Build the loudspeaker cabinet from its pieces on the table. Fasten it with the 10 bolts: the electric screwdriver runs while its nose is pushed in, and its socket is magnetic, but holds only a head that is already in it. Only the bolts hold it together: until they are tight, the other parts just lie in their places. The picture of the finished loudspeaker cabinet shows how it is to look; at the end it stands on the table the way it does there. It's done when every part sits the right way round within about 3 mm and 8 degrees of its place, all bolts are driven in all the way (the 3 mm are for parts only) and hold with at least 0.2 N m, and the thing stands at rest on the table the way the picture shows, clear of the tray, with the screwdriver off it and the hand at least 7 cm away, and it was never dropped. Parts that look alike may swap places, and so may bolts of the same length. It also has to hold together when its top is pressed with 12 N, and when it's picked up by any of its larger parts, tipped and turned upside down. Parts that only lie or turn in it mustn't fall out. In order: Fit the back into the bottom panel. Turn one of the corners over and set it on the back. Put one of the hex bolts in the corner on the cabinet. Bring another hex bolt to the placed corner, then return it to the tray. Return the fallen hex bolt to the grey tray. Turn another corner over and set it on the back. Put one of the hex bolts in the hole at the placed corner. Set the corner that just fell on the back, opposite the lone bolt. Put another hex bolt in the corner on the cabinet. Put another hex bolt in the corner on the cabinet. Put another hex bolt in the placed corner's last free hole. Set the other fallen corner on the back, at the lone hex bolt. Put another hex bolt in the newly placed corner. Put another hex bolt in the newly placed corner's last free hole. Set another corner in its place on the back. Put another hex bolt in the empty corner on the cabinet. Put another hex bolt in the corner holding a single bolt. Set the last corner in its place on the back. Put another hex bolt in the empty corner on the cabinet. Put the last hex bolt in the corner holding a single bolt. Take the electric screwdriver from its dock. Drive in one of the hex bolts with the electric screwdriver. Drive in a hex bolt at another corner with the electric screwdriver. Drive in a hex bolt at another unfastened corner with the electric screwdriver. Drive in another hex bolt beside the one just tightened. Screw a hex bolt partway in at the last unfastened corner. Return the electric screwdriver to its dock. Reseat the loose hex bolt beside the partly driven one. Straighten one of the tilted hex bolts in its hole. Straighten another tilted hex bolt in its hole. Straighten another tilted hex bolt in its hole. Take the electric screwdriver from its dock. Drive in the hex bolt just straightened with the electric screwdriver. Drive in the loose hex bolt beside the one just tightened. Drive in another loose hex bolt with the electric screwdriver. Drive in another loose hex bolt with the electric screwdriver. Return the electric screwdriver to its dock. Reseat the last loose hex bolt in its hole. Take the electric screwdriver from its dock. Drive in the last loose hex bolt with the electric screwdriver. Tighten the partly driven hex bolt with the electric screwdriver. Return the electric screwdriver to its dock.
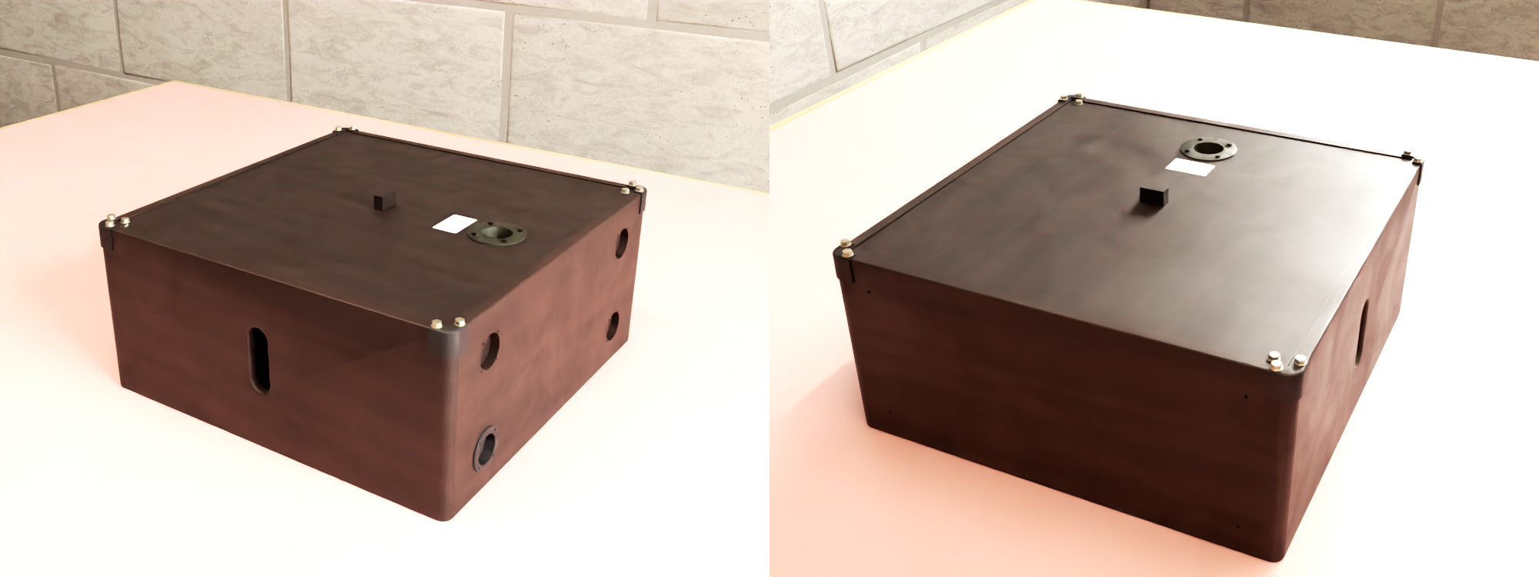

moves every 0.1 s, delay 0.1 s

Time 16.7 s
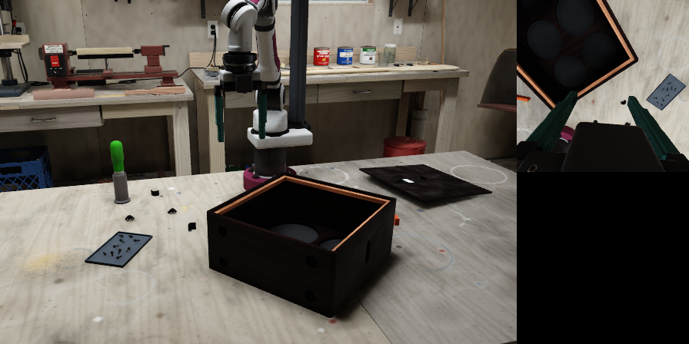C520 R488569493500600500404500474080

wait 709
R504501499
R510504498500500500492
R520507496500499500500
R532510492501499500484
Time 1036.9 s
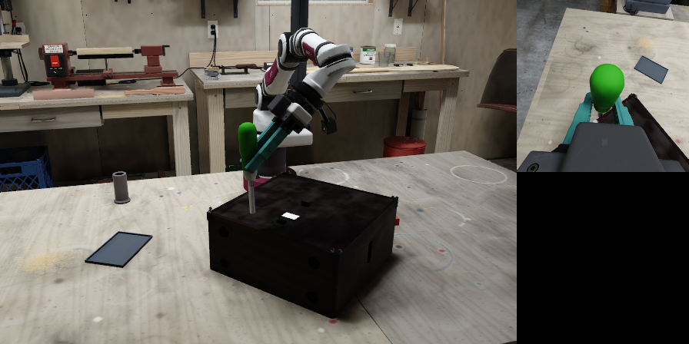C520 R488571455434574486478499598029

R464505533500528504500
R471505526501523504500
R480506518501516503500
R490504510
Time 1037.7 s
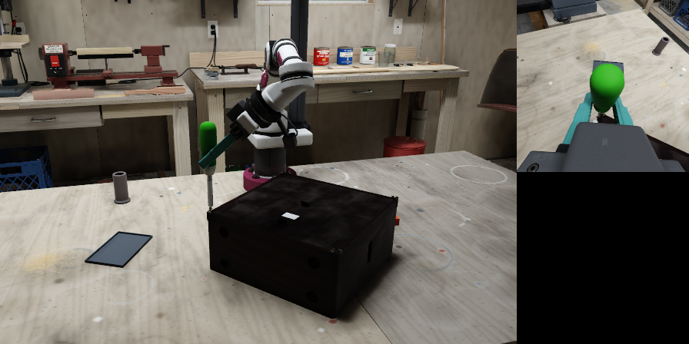C520 R469575472431570518525499597029

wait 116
R498499500
R494499500
R491500500
R489501500
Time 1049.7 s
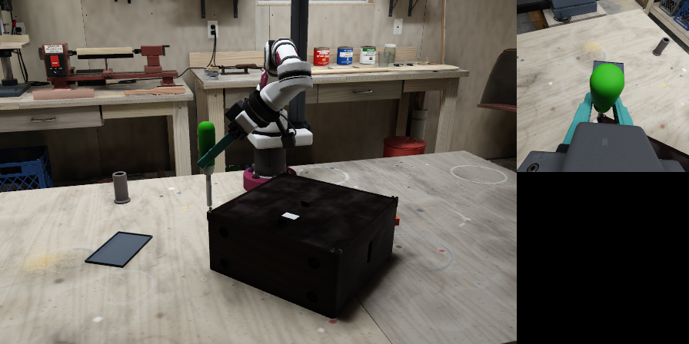C520 R468575472431570518525499597029

R490503499
R493505500
R497507500
R499508500
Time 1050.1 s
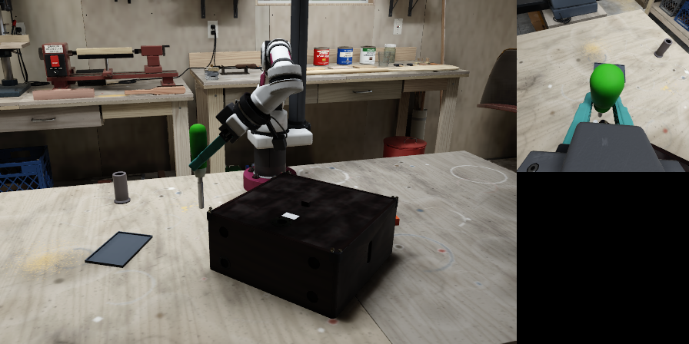C520 R464576472431570518525499597029

R500508500
R500506500
R501503500
hold
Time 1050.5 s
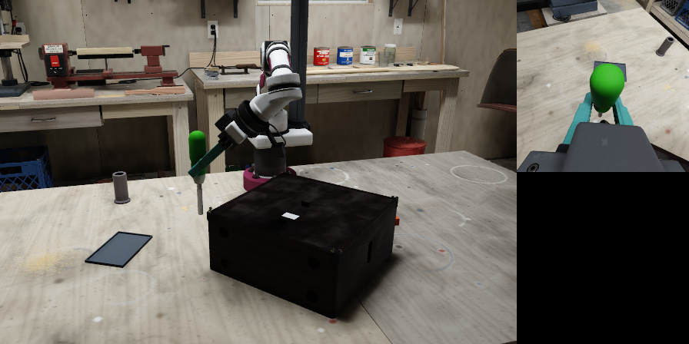C520 R464580472431570518525499597029

R502500500
R503500501
hold
R502499500
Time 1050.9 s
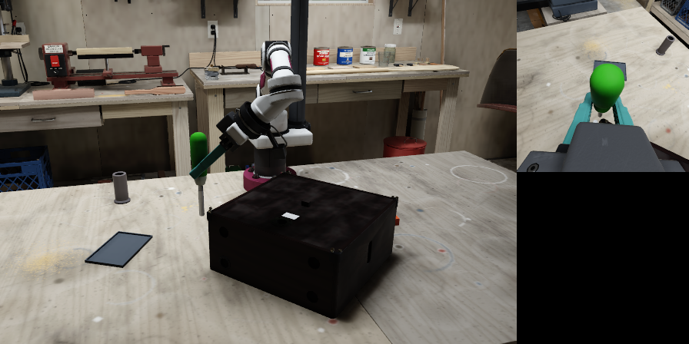C520 R465580472431570518525499597029

R502499500
R502499500
R502499501
R502499501
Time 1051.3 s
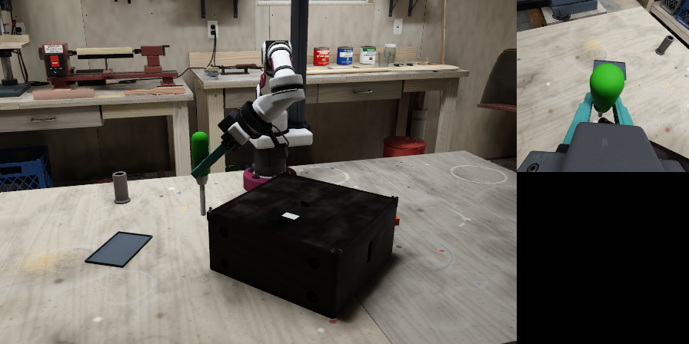C520 R465580472431570518525499597029

R502500500
R502500500
hold
R499499500
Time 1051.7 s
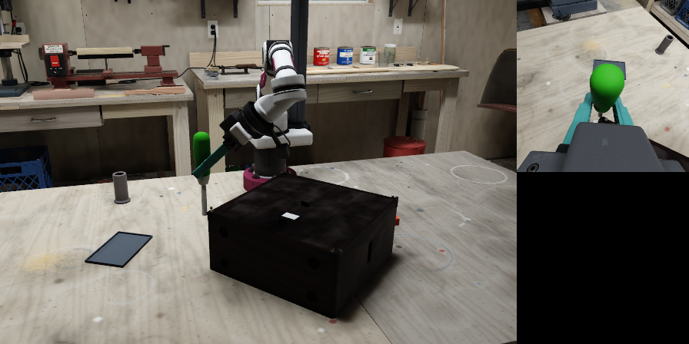C520 R466580472431570518525499597029

R499497500
R498495499
R499493499
R499491500
